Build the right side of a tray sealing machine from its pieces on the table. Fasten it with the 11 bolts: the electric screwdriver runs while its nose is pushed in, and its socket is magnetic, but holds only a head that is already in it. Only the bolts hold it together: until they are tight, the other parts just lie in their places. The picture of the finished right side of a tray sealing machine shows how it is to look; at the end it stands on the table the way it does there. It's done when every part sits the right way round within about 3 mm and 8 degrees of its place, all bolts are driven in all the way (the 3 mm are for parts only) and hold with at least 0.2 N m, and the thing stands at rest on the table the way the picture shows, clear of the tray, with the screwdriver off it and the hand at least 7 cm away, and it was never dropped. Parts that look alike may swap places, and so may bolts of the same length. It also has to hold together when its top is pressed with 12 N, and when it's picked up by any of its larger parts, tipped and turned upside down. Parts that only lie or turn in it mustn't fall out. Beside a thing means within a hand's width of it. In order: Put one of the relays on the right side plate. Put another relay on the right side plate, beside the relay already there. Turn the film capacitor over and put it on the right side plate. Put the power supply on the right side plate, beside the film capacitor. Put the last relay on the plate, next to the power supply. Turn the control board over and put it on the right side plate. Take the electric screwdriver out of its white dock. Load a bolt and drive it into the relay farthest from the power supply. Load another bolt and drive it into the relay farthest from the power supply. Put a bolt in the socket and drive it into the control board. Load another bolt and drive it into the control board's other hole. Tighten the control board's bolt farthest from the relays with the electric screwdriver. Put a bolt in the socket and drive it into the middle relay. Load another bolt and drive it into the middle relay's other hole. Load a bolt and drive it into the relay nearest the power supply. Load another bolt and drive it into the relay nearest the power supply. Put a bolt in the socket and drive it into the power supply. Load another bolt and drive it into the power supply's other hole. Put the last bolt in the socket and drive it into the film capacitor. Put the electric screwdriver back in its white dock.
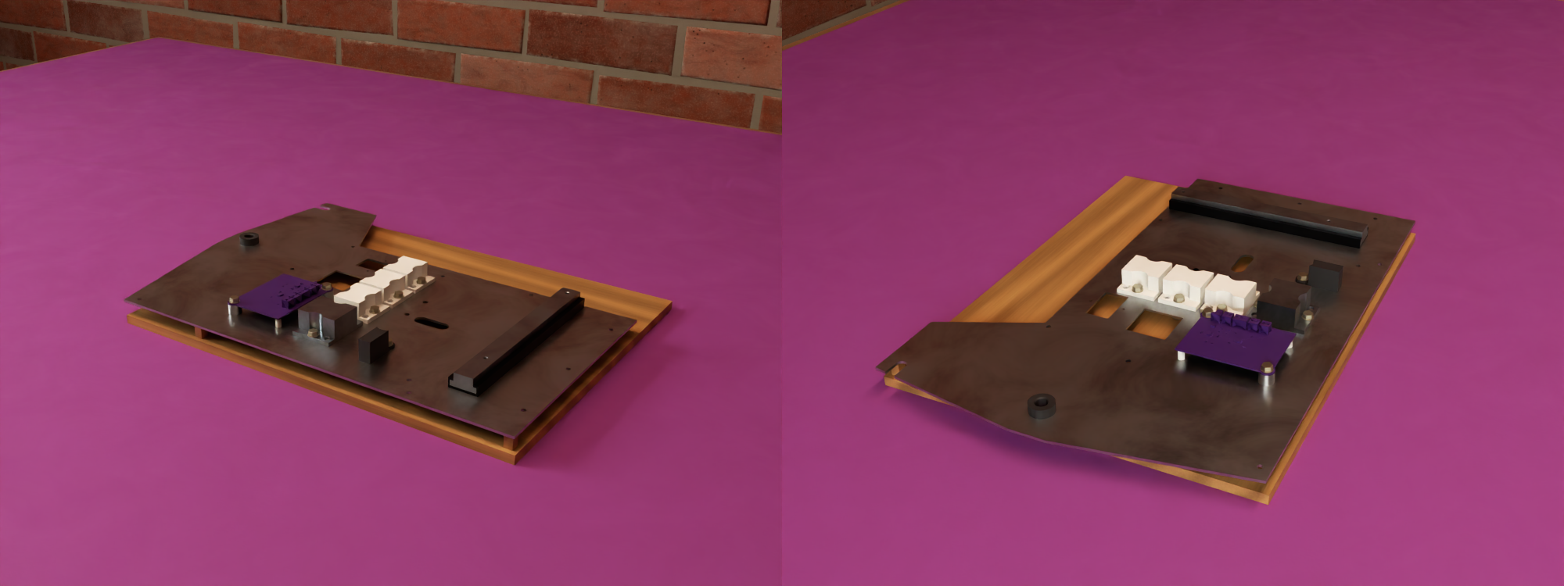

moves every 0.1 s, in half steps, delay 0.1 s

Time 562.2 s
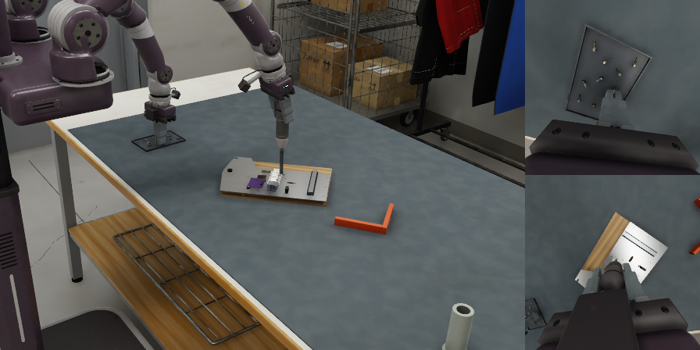C527 R518664663525595517555500417039e462561625 L421711719496600495579500439002e396593699

R497510497
R497510499
R497508499
hold
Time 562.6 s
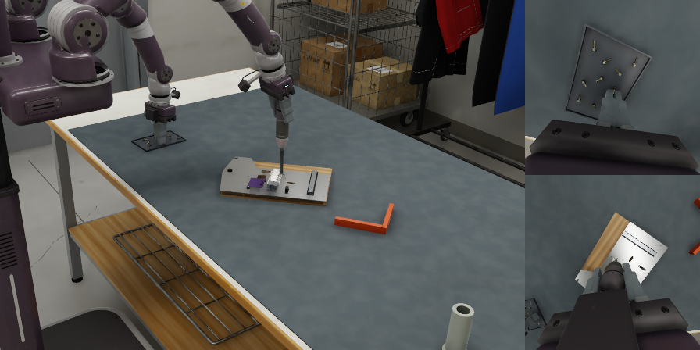C527 R518664663525596516555500417039e462562625 L421711719496600495579500439002e396593699

hold
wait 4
R498510496
hold
R497508497
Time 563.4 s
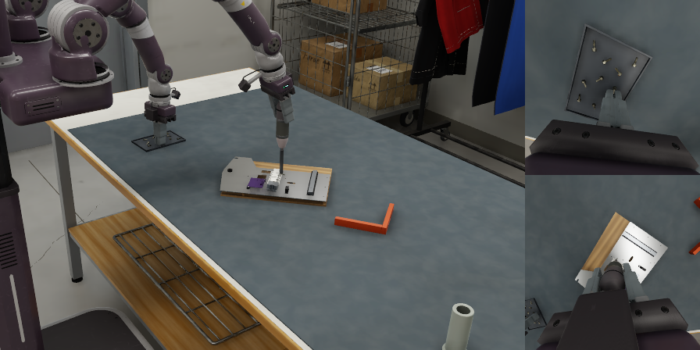C527 R518664663524596516555500417039e463562625 L421711719496600495579500439002e396593699

hold
hold
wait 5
R499510498
hold
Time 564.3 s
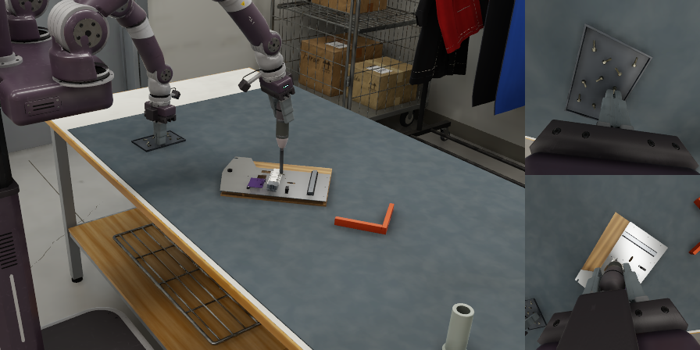C527 R518664663525596516555500417039e462562625 L421711719496600495579500439002e396593699

R497508497
hold
hold
hold
R497510497
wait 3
R498508496
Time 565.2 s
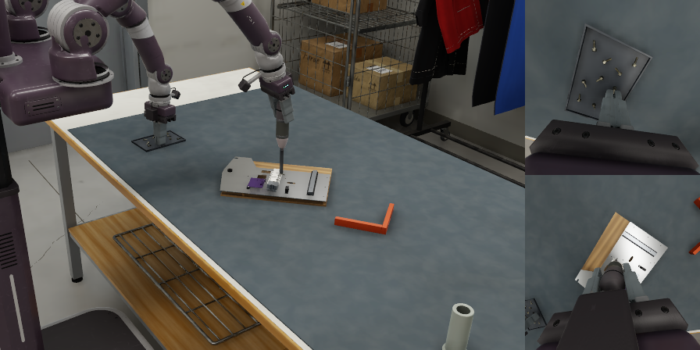C527 R518664663525596516555500417039e462562625 L421711719496600495579500439002e396593699

hold
hold
hold
hold
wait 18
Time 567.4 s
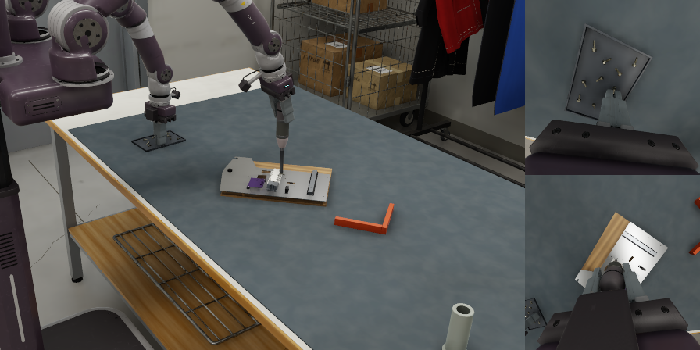C527 R518664663524596517555500417039e463562625 L421711719496600495579500439002e396593699

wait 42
R497506499
R497496497
R497484497
R493476499
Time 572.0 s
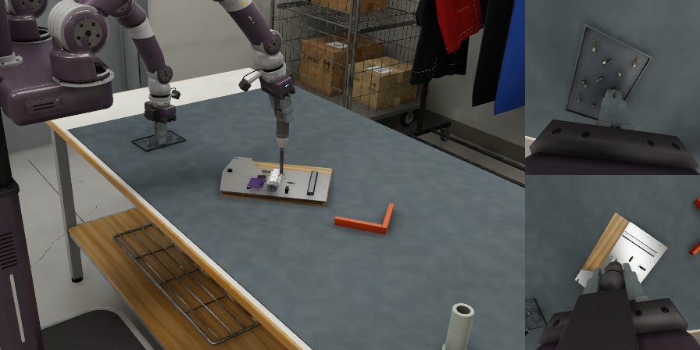C527 R518663663524596516555500417039e462560625 L421711719496600495579500439002e396593699

R490464502
R479454507
R472452511
R474462510
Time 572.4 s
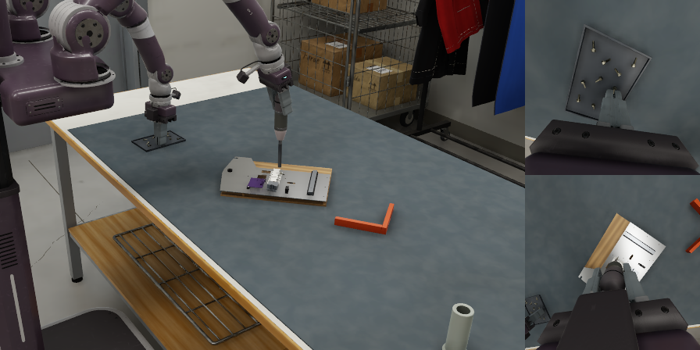C527 R515656665525595517555500417039e458553625 L421711719496600495579500439002e396593699

R481474507
R490486502
hold
hold
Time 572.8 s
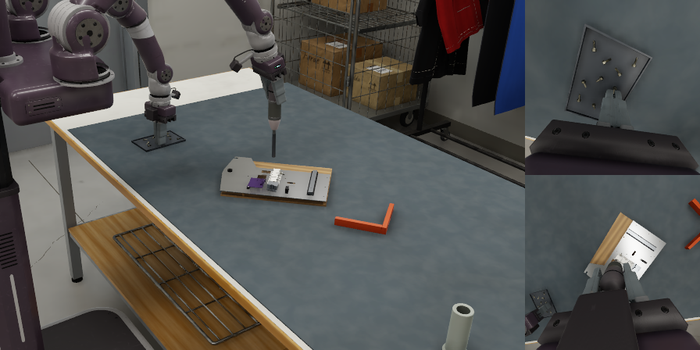C527 R512652666524596517555500417039e457550625 L421711719496600495579500439002e396593699

hold
hold
hold
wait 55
L499484498
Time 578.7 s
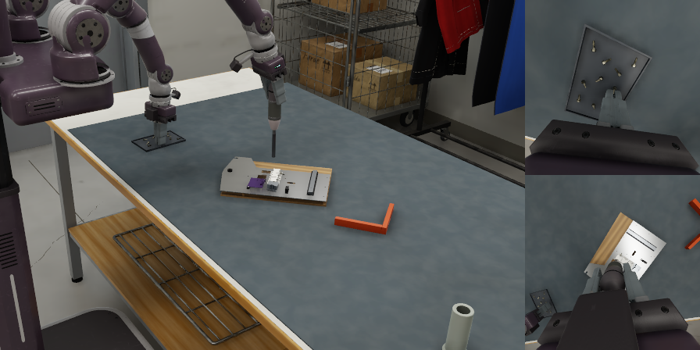C527 R512652666524596517555500417039e457550625 L421711719496600495579500439002e396593699

L499466498
L499444498500498500500
L498430496500492500500
L502446490496474500500
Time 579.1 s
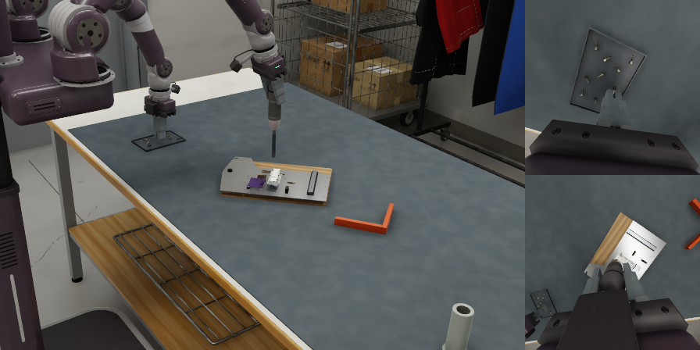C527 R512652666524596516555500417039e457550625 L422704719497600496579500439002e395587699

L510474482492454497500
L514492483491442495500
L514498483492438497500
L511498482490440498500
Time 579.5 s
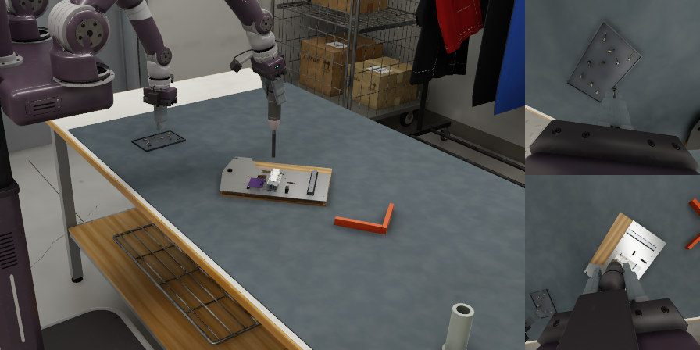C527 R512652666524596517555500417039e457551625 L424697716501600491596496472002e394580698

L511498480490440498500
L513498481488440499500
L513498481487440500500
L513498481487440500500
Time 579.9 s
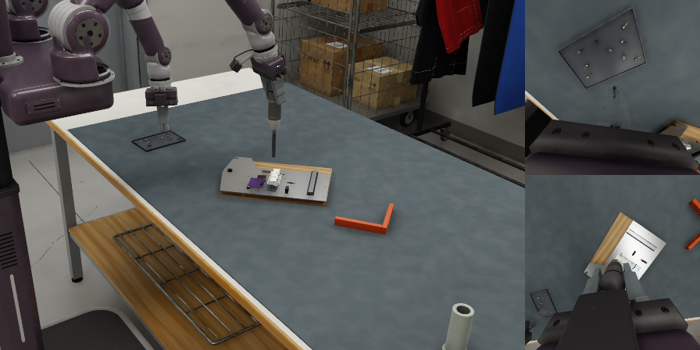C527 R512652666524596517555500417039e457550625 L427697712507599485598496519002e395580698

L513498481486440502500
L511498482484442503500
L511498480484442503500
L511496480484442503500
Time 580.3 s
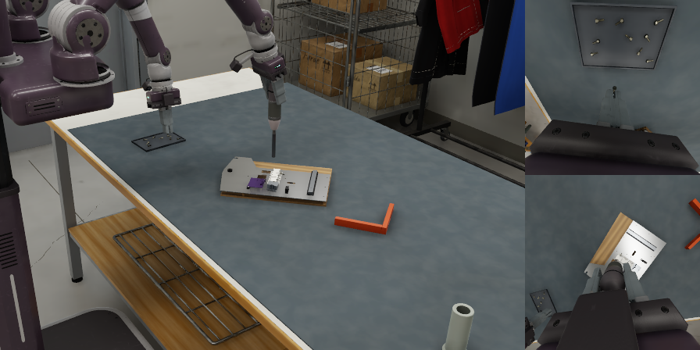C527 R512652666524596517555500417039e457550625 L430697709513597480583501556002e395580699

L511496482483442506500
L511498482481444507500
L513498481481444507500
L514498483479444507500
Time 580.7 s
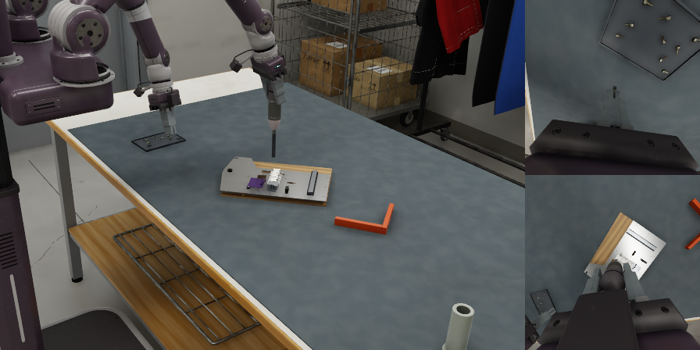C527 R512652666524596517555500417039e457550625 L433697704518595474550513585002e396581699

L511498482479444507500
L511496480477444508500
L513494481477444508500
L511496482476446511500
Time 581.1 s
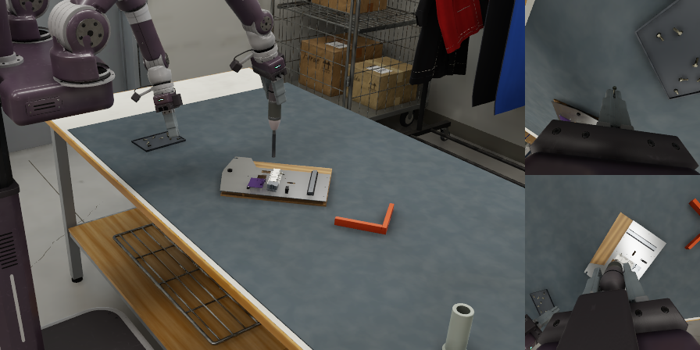C527 R512652666524596517555500417039e457550625 L436696700526591468503532595002e397581699

L511496482475446512500
L513496481475446512500
L513496481475446512500
L511496480471448513500
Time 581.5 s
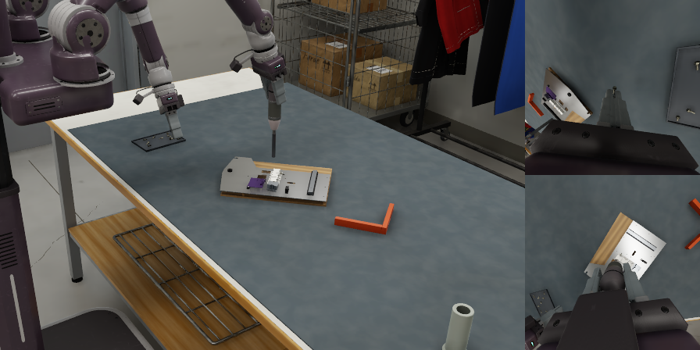C527 R512652666524596517555500417039e457550625 L439696697531588464467545583002e398582700

L511496482471448513500
R483494492495498504500 L512496483472450515500
R466492483490496511500 L512496483470450516500
R447488476489492518500 L510494484470450516500
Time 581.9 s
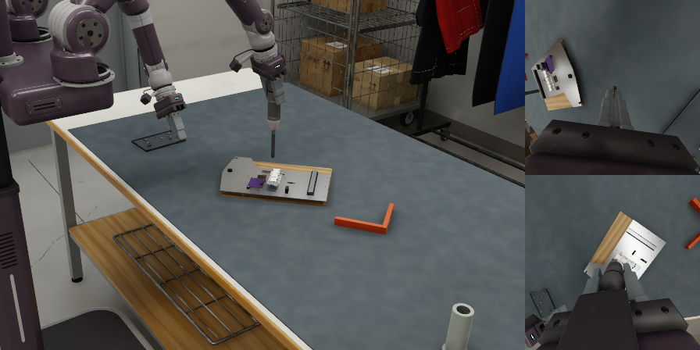C527 R511652665523596515556500417039e456550625 L442696693536584459433554551002e399583700

R431486470491490524500 L510494482468450517500
R424486469501488526500 L511496482469452519500
R425488471512486525500 L511496482467454519500
R435488477523488520500 L513496481467454519500
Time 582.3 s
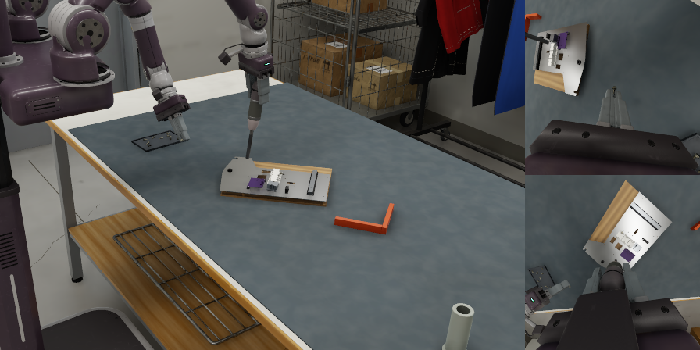C527 R495650659504599513562508422039e453543621 L446695689542578454413548503002e402585701

R444486484531490514500 L513496481467454519500
R453488489535492510500 L513496481465454520500
R458486491536494507500 L513496481464456521500
R460488494534496506500 L511496482465458520500
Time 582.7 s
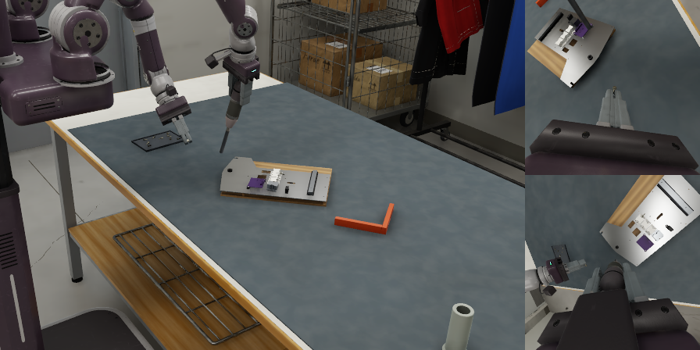C527 R484648656493593536566532432038e451540612 L449694685546573449412529461002e404587701

R457494502532496507500 L510496484465460520500
R460504514522496505500e499514494 L513502481471466518500
R465512525512498501500 L516510477478476514500
R473514528 L517514479488486508500
